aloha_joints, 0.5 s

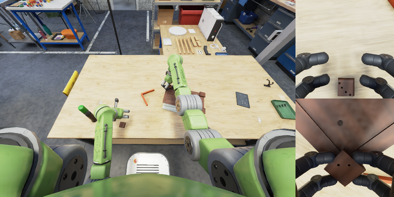R joints -3 31 39 28 42 -122 -81, 644 -165 114, 0 -1 -100, -59 81 0, 23, tips 19 -20 130, 18 18 129, -18 18 129, -18 -19 129. L joints 3 -43 46 109 37 -104 112, 422 193 94, 45 -7 -89, -15 -99 0, 44, tips 18 30 131, 18 -30 131, -18 -30 131, -18 31 131. Torso joints 700. Base. Camera 103 1 773, 55 0 -84, 1 -100 0
[0.046, -0.747, 0.798, 1.909, 0.649, -1.808, 1.958, 0.35, 0.018, 0.030, 0.131, 0.018, -0.030, 0.131, -0.018, -0.030, 0.131, -0.018, 0.031, 0.131, -0.059, 0.539, 0.689, 0.485, 0.725, -2.122, -1.415, 0.18, 0.019, -0.020, 0.130, 0.018, 0.018, 0.129, -0.018, 0.018, 0.129, -0.018, -0.019, 0.129, 0.700, 0.000, 0.000, 0.000]

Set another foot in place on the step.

[0.046, -0.747, 0.798, 1.909, 0.648, -1.809, 1.958, 0.35, 0.018, 0.030, 0.131, 0.018, -0.030, 0.131, -0.018, -0.030, 0.131, -0.018, 0.031, 0.131, -0.063, 0.542, 0.744, 0.451, 0.741, -2.152, -1.262, 0.06, 0.019, -0.014, 0.126, 0.018, 0.010, 0.125, -0.018, 0.010, 0.126, -0.018, -0.008, 0.125, 0.700, 0.000, 0.000, 0.000]
